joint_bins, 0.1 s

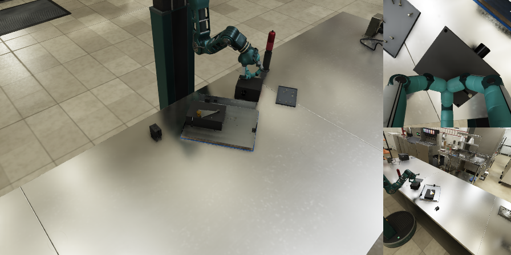R joints 10 2 129 37 -92 145, 434 26 91, 15 13 -98, -76 -62 -20, 0, tips 0 -10 135, 7 4 135, -6 4 132. Torso joints 622. Base. Camera 1154 -1002 932, -54 48 -69, 67 74 0

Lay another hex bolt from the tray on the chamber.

131 120 134 126 134 129 0 128 128 128 128 128 128 128 128 128 128 128 128 128
